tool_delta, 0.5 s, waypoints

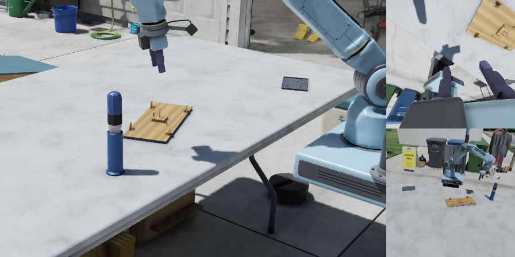R -65 432 1499, 17 98 6, -33 0 94, 50. Base. Camera 680, 1 37 93, 100 -4 0

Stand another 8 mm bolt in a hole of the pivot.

R500500500500500500500 B500353501
